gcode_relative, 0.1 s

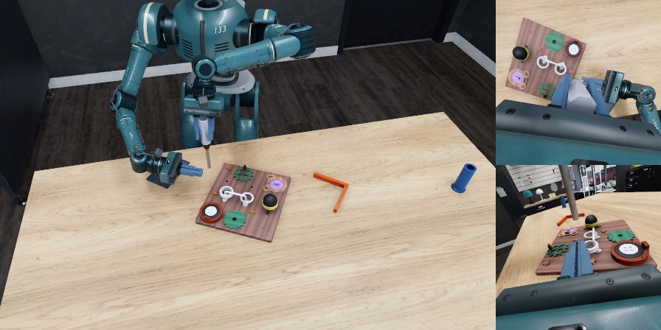R 519 50 97, 0 100 -10, 100 0 0, 2. L 534 90 280, 34 1 -94, 0 -100 -1, 28. Base. Camera 1373 361 1044, -69 -11 -72, -15 99 -1

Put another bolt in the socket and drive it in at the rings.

T1 G91 G1 X0.0 Y0.0 Z0.0 A0.0 B0.0 C0.0 S0.0
T2 G91 G1 X-1.7 Y-9.2 Z-1.8 A0.0 B0.0 C0.0 S0.3
